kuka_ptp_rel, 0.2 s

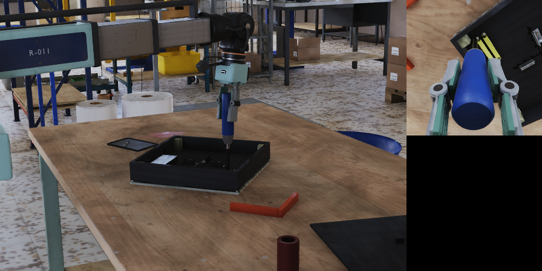R joints -13 91 136 136 -1 -100 0, 727 158 202, -15 -5 -99, -24 97 -1, 31. Torso joints 685. Base. Camera 16 -1396 583, 37 90 -25, 92 -39 -2

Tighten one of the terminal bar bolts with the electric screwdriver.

GRIP(21.5)
